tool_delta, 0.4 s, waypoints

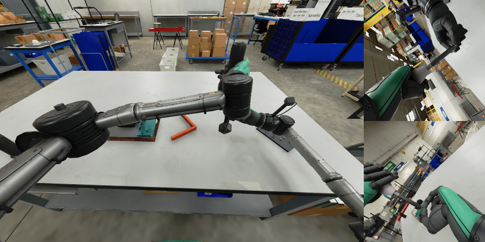R 162 304 363, -95 -7 -31, -31 0 95, 0, tips 17 40 106, 19 52 108, 7 44 63, -10 43 56, -22 42 51. L 129 171 412, -36 13 92, -93 -5 -35, 0, tips 16 -62 116, 22 -47 118, 5 -32 116, -10 -37 75, -23 -36 72. Base. Head 2 29. Camera 431, 0 69 73, 100 1 0

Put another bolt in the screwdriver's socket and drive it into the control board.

R501500501500499500500t503512494i503486489m500500500r500500500l501499500 L497485500532496503501t509488493i497511494m499501500r500498491l502497487 B500499500
